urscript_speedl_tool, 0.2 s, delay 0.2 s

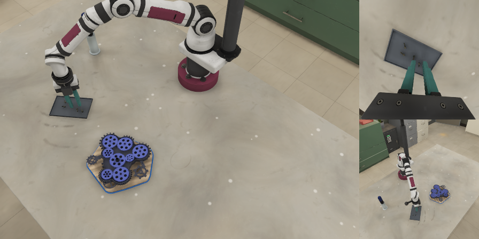R -401 992 757, 0 100 0, 97 0 25, 19. Camera 1024, 0 82 57, 100 0 0

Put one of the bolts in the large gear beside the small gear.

speedl(in_tool([-0.004, -0.002, 0.000, 0.00, 0.00, 0.00]), a=5)
rq_move(220)
